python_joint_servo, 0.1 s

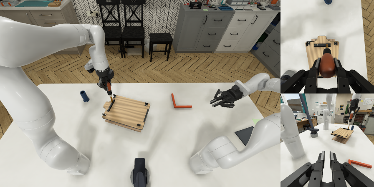R joints -70 67 -46 82 -8 103 132, 345 -446 968, -31 92 -23, 95 32 0, 13. L joints 31 15 14 98 -5 67 -86, 438 190 1023, 0 -2 -100, 95 -32 1, 34. Camera -84 -1 1581, 63 -1 -77, -1 -100 0
right.servo_j([-1.223, 1.162, -0.807, 1.438, -0.140, 1.804, 2.307])
right.gripper.move(0.013)
left.servo_j([0.535, 0.262, 0.248, 1.707, -0.083, 1.173, -1.505])
left.gripper.move(0.034)

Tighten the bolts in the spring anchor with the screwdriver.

left.servo_j([0.533, 0.265, 0.248, 1.720, -0.087, 1.155, -1.501])
left.gripper.move(0.000)
